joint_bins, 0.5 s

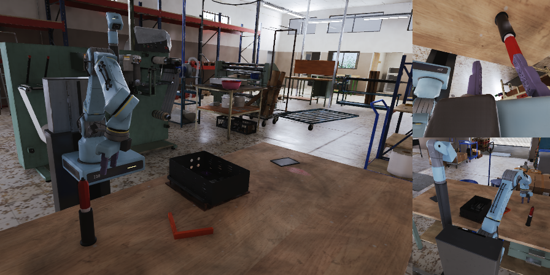R joints 11 36 -3 80 -32 84 -72, 591 -155 238, -17 -12 -98, 59 -81 0, 48. Torso joints 482. Base. Camera 1336 -495 559, -68 68 -28, 70 71 4

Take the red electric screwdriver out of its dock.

142 137 113 104 133 156 150 169 128 128 128 128
